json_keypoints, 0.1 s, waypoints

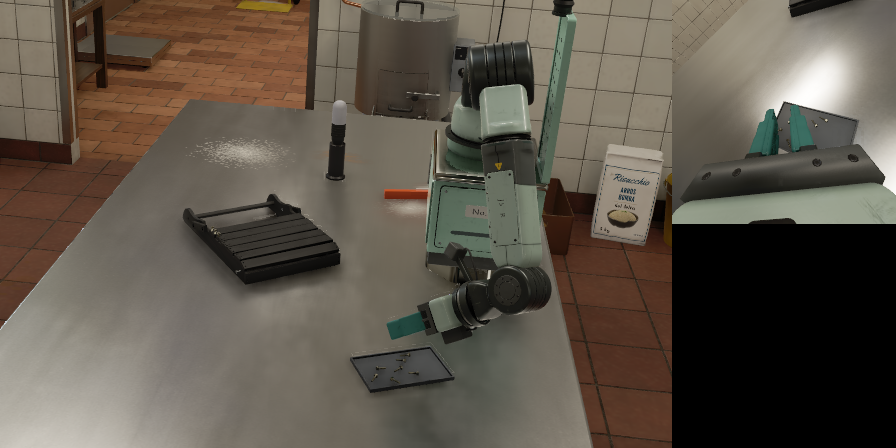R 132 429 88, 74 -33 -58, -54 -81 -22, 20. Camera 143 1740 874, 7 -90 -42, -99 -11 6
{"arm": {"points": [42.5, 468.0, 158.6, 142.3, 445.0, 92.8, 120.7, 412.2, 83.9]}}

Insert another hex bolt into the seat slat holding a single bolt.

{"arm": {"points": [-20.0, 460.5, 119.3, 84.2, 456.7, 56.6, 74.0, 417.8, 54.9]}}
